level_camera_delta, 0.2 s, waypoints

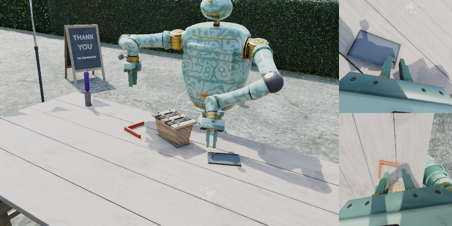R -181 456 1532, 0 100 0, 37 0 93, 34. L 220 640 1204, -7 76 -64, -100 -9 1, 21. Base. Camera 692, 2 38 93, 100 -4 0

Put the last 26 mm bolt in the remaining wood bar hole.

R500500500 L501510497500500500500
